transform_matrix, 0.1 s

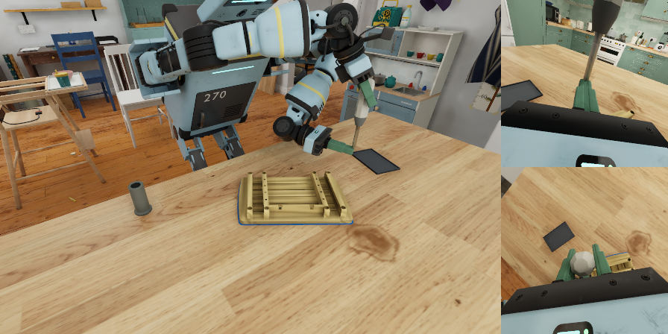R 637 133 278, 33 41 -85, 78 -62 0, 30. L 621 120 124, 91 40 -8, 41 -91 0, 0. Base. Camera 1020 -490 506, -70 46 -55, 56 83 -1
right matrix: 0.532 0.781 0.328 0.637 0.664 -0.625 0.411 0.133 0.526 -0.001 -0.851 0.278; gripper: 0.030
left matrix: 0.074 0.405 0.911 0.621 0.031 -0.914 0.404 0.120 0.997 -0.002 -0.081 0.124; gripper: 0.000
base: 0.000 0.000 0.000

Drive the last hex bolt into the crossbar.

right matrix: 0.534 0.779 0.328 0.635 0.665 -0.627 0.405 0.133 0.521 0.001 -0.853 0.282; gripper: 0.000
left matrix: 0.064 0.407 0.911 0.621 0.028 -0.914 0.406 0.120 0.998 0.000 -0.070 0.126
